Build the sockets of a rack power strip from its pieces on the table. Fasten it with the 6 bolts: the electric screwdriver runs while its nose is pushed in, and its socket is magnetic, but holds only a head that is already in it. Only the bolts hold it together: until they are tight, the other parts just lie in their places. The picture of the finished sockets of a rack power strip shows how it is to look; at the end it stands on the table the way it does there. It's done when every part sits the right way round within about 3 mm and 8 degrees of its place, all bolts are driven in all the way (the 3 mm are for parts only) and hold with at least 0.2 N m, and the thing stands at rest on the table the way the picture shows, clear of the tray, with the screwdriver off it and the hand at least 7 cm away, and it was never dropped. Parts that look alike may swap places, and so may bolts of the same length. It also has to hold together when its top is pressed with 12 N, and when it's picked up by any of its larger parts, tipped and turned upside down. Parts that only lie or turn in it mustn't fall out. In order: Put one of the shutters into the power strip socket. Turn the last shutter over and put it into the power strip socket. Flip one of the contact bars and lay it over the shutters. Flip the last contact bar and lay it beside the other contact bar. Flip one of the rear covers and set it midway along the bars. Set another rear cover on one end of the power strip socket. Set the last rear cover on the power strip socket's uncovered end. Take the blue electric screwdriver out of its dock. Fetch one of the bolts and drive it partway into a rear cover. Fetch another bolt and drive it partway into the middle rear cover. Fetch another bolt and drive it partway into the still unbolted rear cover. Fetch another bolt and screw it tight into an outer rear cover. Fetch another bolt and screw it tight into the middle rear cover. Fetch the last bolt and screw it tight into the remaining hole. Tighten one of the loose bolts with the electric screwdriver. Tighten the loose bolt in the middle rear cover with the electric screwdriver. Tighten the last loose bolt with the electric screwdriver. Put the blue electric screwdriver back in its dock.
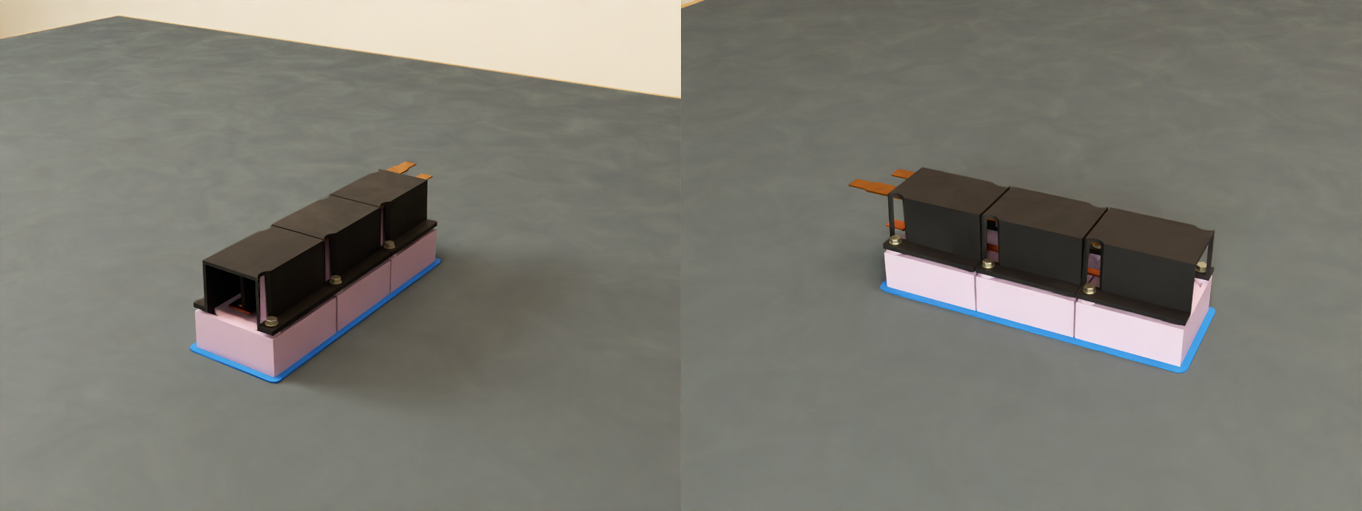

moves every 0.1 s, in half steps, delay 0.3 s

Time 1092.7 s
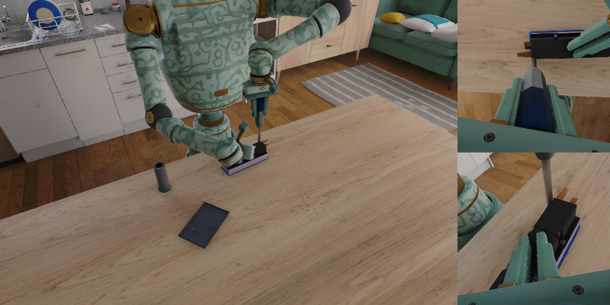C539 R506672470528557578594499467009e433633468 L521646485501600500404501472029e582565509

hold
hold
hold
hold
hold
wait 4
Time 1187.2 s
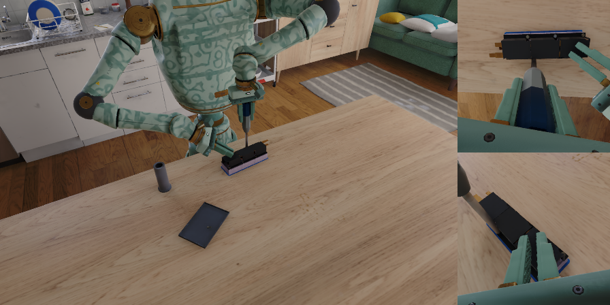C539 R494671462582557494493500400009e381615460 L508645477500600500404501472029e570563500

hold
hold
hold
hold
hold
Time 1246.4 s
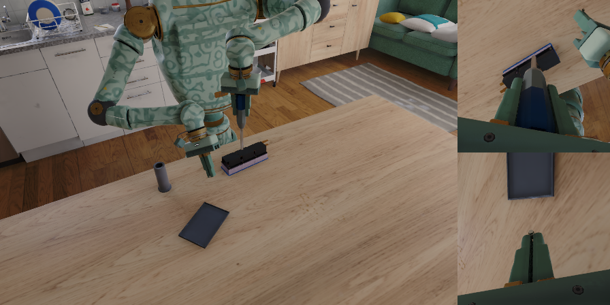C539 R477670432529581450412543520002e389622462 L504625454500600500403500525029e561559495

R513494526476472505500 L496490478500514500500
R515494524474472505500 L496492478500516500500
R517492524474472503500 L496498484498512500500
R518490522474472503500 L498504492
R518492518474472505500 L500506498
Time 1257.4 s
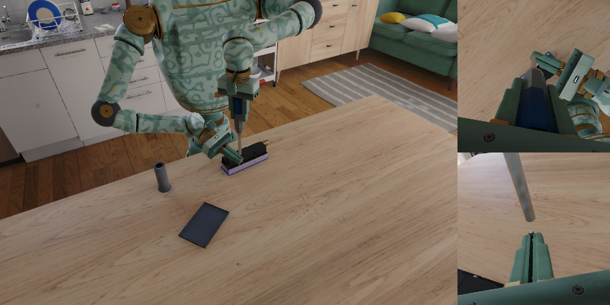C539 R502667446576537447443499418002e394621458 L503624445500600500410500545029e555562492

L502514502500518500500
L502510502
L502506502
L500502502498502500500
hold
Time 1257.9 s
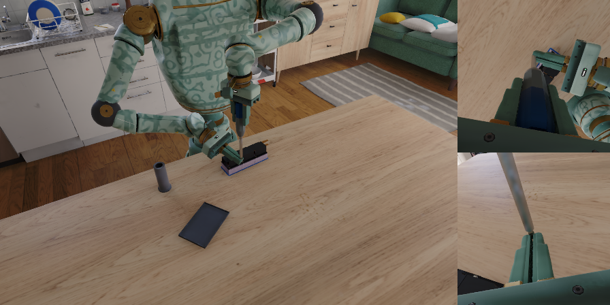C539 R502667446576537447443499418002e394621458 L504628445500600500421500561029e556566493

L500498502500500500500
hold
hold
hold
hold
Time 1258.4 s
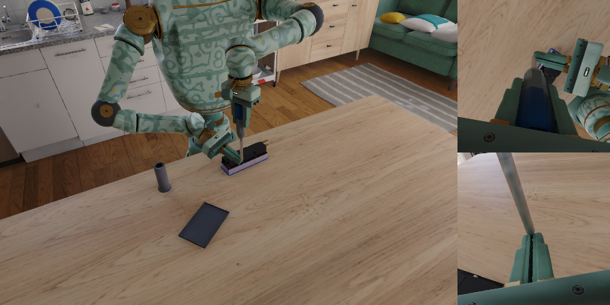C539 R502667446576537447443499418002e394621458 L504629445500600499422500563029e557567493

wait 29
L498498500502506498500
L498500500502514498500
L500500500500520500500
L502498502500522500500
L502498502500524500500
L500498502500524500500
L498498502500522500500
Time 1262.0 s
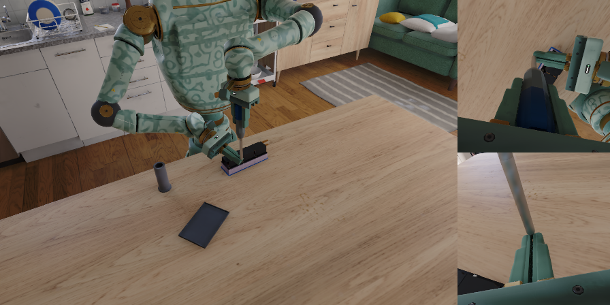C539 R502667446576537447443499418002e394621458 L504629445500600500428500569029e556568493

L498498502500522500500
hold
L500496502502492500500
R500498500 L500496502502476500500
L498498502500468500500
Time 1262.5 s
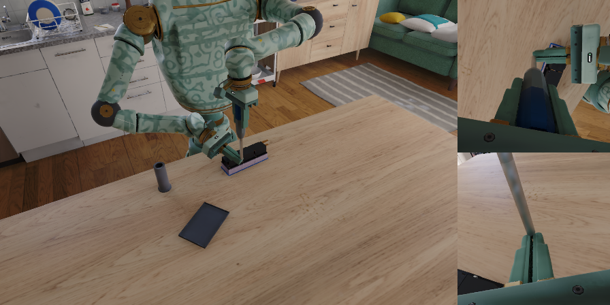C539 R502667446576537447443499418002e394621458 L504629444500600499445501583029e557570493

L498498502500468500500
L500496502502468500500
L500496502502478500500
L500498502502496500500
L500500502500506500500
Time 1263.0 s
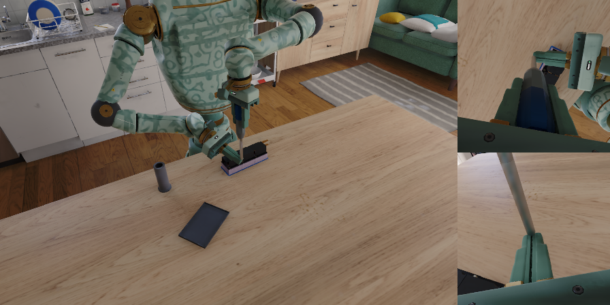C539 R502667446576537447444499417000e394620458 L504629445500600499432501573028e556568493

L502500502502506500500
hold
L500498502
hold
R500498502
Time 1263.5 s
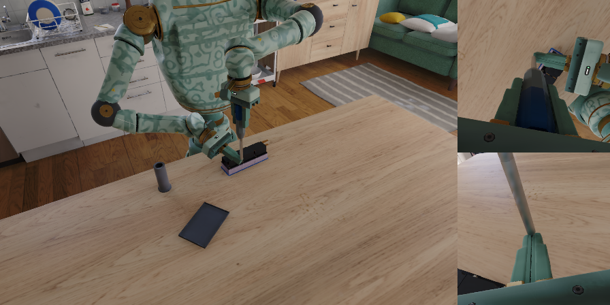C539 R502667446576537447443499418000e394621458 L504629445500600499425501566029e557567493

hold
hold
hold
hold
hold
hold
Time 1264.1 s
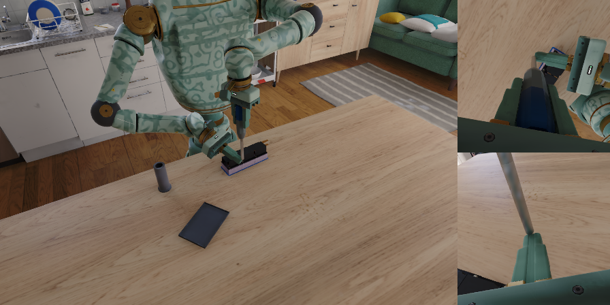C539 R502667446576537447443499418000e394621458 L504629445501600499425501567029e556567492

hold
hold
hold
hold
hold
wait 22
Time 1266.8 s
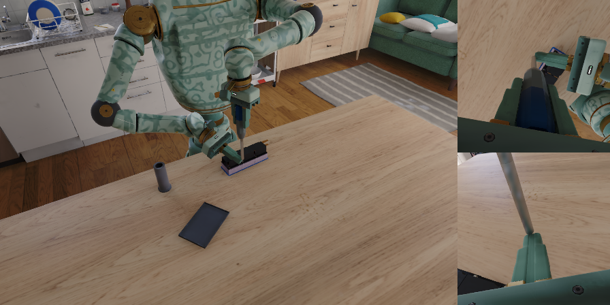C539 R502667446576537447443499418000e394621458 L504629445501600499425501567029e556567492

hold
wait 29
R502500500500498500514
R502500500500498500510
hold
hold
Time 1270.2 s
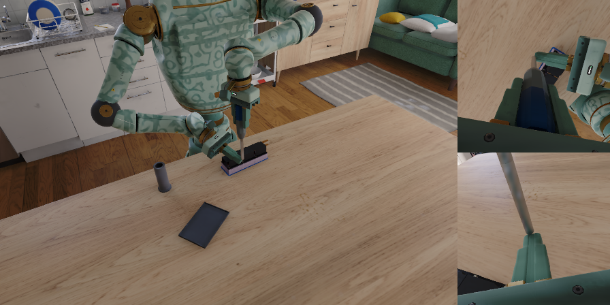C539 R502667446576537447443499418000e394621458 L504629445501600499425501567029e556567492

R498498502 L500496502
R490494506 L500486504500496500500
R480492512 L498478508500492500500
R470488521500496502500 L496486516498482500500
R465486529500492504500 L493498526500470500500
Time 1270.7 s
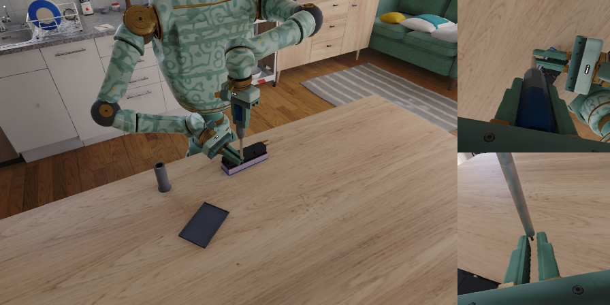C539 R502667446577537448444499417010e394620458 L504629445500600500425500567029e556567493

R469492527502484506500 L491504530500464500500
R475498523504478508500 L489506530500464500500
R480500518504474510500 L489504530500462500500e504492502
R482504518504474512500 L491504532502462500500
R484504518504474512500 L491506532502464500500
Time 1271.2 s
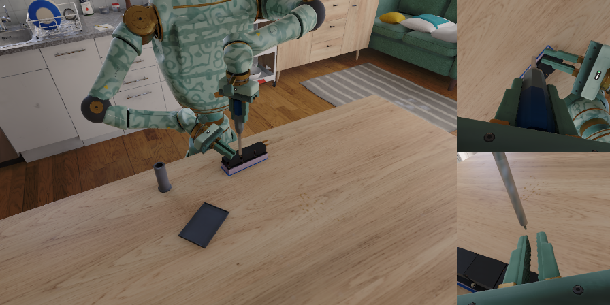C539 R495664451579540453449498414010e386616458 L503628450500600500413500550029e558563494

R484504516504474510500 L489504532500464500500
R482504514504474510500 L489504534500464500500
R482504514504474512500 L489504534500464500500
R488506516504474512500 L491506532500462500500
R494510514504476510500 L489506530500464500500
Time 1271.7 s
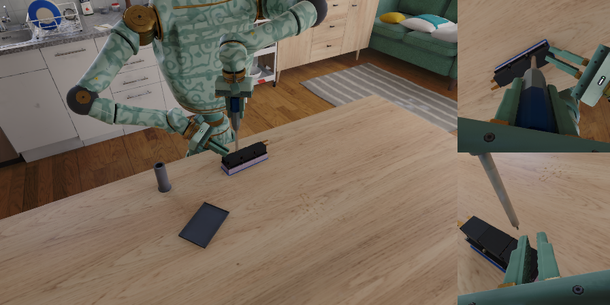C539 R490665456583549474471498404010e381606454 L500630459501600500401501517029e559560494

R508516510502484506500 L489508532500464500500
R522520504500492504500 L489510528500466500500
R522516502 L494518518500478500500
R514508500 L498522506
R506502500 L500514502
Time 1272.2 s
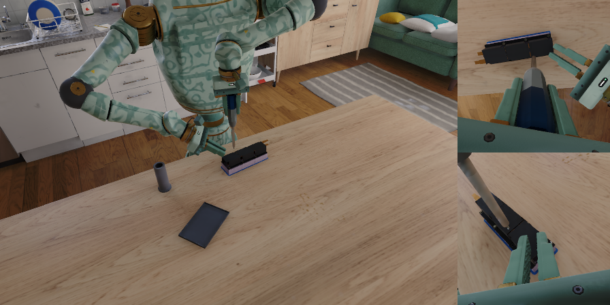C539 R487667459582556492491499400010e383598449 L497632467501600500401501486029e558555495

L500504502
L500498502500500500500
hold
hold
hold
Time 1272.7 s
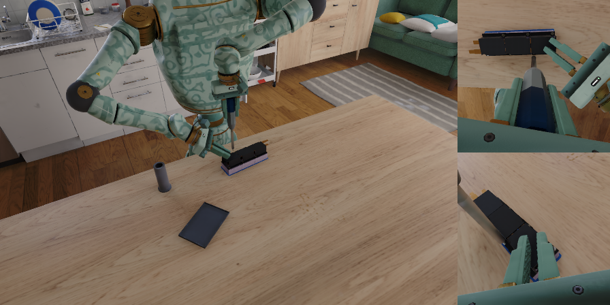C539 R491670459582558494493499400010e387600447 L495637470501600500404501472029e557557494

hold
hold
hold
hold
hold
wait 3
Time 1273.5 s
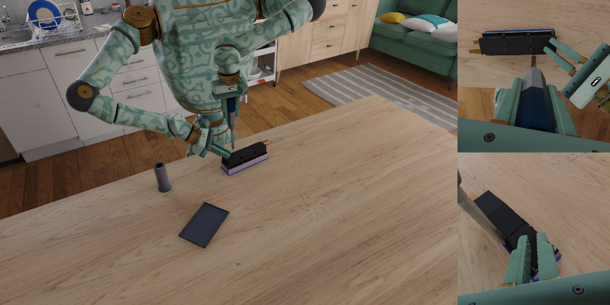C539 R491670459582557494493499400010e387600447 L495637470501600500404501472029e557557494

hold
hold
hold
hold
hold
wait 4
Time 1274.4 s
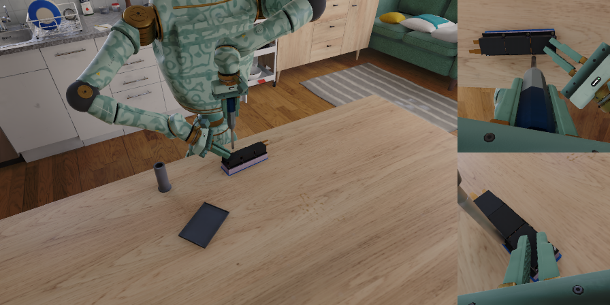C539 R491670459582558494493499400010e387600447 L495637470501600500404501472029e557557494

hold
hold
hold
hold
hold
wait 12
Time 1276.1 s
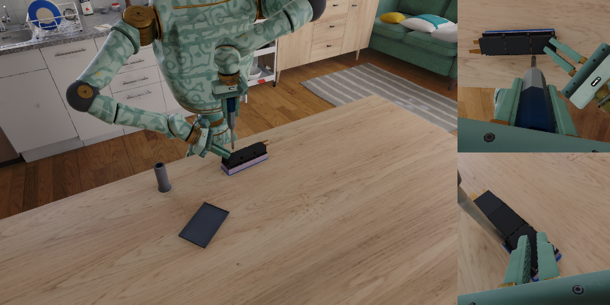C539 R491670459582557494493499400010e387600447 L495637470501600500404501472029e557557494

hold
hold
hold
hold
hold
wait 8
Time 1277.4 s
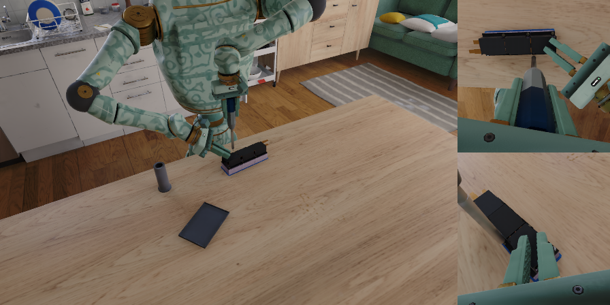C539 R491670459582557494493499400010e387600447 L495637470501600500404501472029e557557494

hold
hold
hold
hold
hold
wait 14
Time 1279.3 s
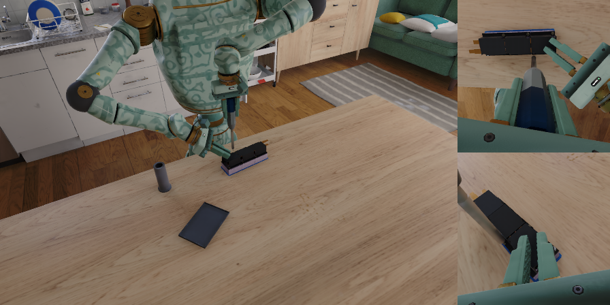C539 R491670459582557494493499400010e387600447 L495637470501600500404501472029e557557494

hold
hold
hold
hold
hold
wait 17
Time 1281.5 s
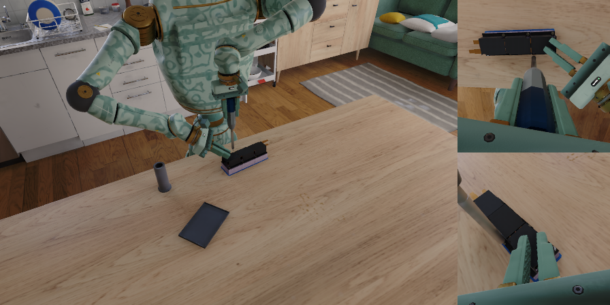C539 R491670459582557494493499400010e387600447 L495637470501600500404501472029e557557494

hold
hold
hold
hold
hold
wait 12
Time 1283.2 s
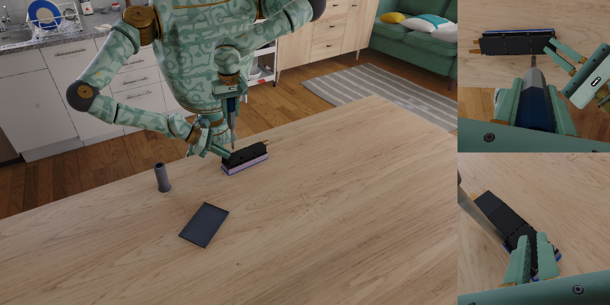C539 R491670459582557494493499400010e387600447 L495637470501600500404501472029e557557494

hold
hold
hold
hold
hold
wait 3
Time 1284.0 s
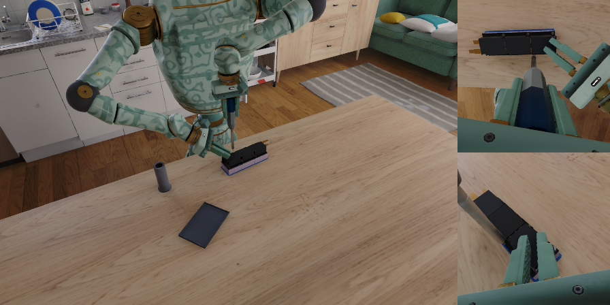C539 R491670459582558494493499400010e387600447 L495637470501600500404501472029e557557494

hold
hold
hold
hold
hold
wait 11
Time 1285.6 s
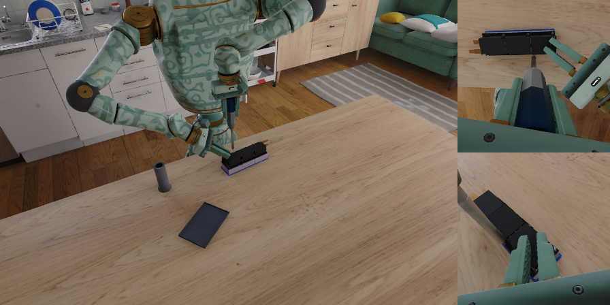C539 R491670459582557494493499400010e387600447 L495637470501600500404501472029e557557494

hold
hold
hold
hold
hold
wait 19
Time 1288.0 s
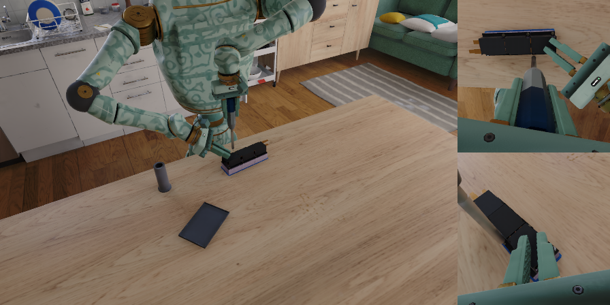C539 R491670459582557494493499400010e387600447 L495637470501600500404501472029e557557494

hold
hold
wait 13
L498500500
L498504500
L498508500
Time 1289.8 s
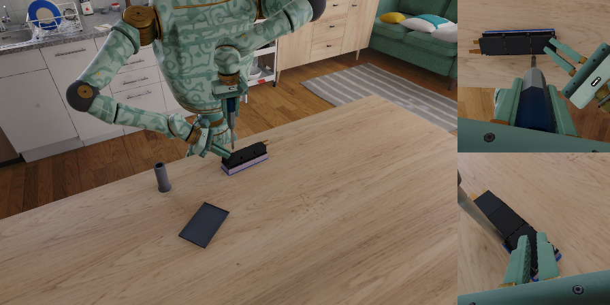C539 R491670459582557494493499400010e387600447 L495637470501600500404501472029e557557494

L500508500
L500508500
L500508500
L500508502
L502508500
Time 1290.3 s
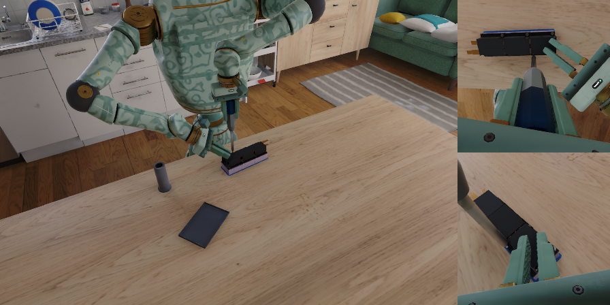C539 R491670459582558494493499400010e387600447 L495639470501600500404501472029e557558494

L502508500
L502508500
L500508500
L500506502
L500504502
